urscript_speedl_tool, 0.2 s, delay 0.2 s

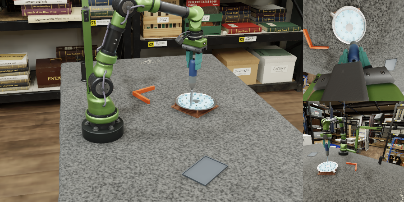R 186 541 1505, 3 100 5, 77 1 -64, 34. Camera 1534, 0 43 90, 100 -1 0

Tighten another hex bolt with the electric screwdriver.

speedl(in_tool([0.004, -0.003, 0.002, 0.00, 0.00, 0.00]), a=5)
rq_move(255)
